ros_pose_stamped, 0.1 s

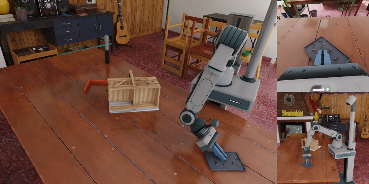R 534 170 18, 6 82 -57, 100 -7 0, 6. Base. Camera 1234 162 679, -73 -45 -52, -55 83 4
pose: {position: {x: 0.5335, y: 0.1699, z: 0.0180}, orientation: {x: -0.647, y: -0.605, z: -0.339, w: 0.316}}
gripper: {position: 0.0061}
base: {forward: 0.0000, left: 0.0000, turn_left: 0.000}

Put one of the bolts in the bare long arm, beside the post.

pose: {position: {x: 0.5331, y: 0.1699, z: 0.0245}, orientation: {x: -0.648, y: -0.606, z: -0.337, w: 0.314}}
gripper: {position: 0.0033}
